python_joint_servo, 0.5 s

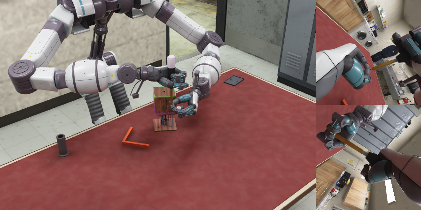R joints 80 57 -65 114 57 -6 -73, 795 -99 381, 97 24 -2, -24 97 -1, 0, tips 47 75 129, 29 48 83, 7 47 83. L joints 71 35 -70 94 140 -14 13, 717 -120 222, -25 -97 1, -96 25 16, 0, tips 24 -50 133, 28 -65 136, 9 -55 86. Torso joints 483. Base. Camera 1909 -1136 1180, -67 53 -51, 63 78 -2
right.servo_j([1.399, 0.987, -1.134, 1.982, 0.988, -0.099, -1.280])
right.gripper.move(0.000)
right.move_thumb(0.047, 0.075, 0.129)
right.move_index(0.029, 0.048, 0.083)
right.move_middle(0.007, 0.047, 0.083)
left.servo_j([1.240, 0.618, -1.221, 1.641, 2.445, -0.244, 0.231])
left.gripper.move(0.000)
left.move_thumb(0.024, -0.050, 0.133)
left.move_index(0.028, -0.065, 0.136)
left.move_middle(0.009, -0.055, 0.086)
torso.move(0.483)
base.move(0.000, 0.000, 0.000)

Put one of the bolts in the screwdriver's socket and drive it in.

right.servo_j([1.396, 0.988, -1.139, 1.981, 0.987, -0.099, -1.278])
right.move_thumb(0.046, 0.079, 0.127)
right.move_index(0.030, 0.054, 0.072)
right.move_middle(0.008, 0.055, 0.072)
left.servo_j([1.239, 0.618, -1.220, 1.641, 2.445, -0.244, 0.229])
left.move_thumb(0.025, -0.054, 0.131)
left.move_index(0.029, -0.062, 0.134)
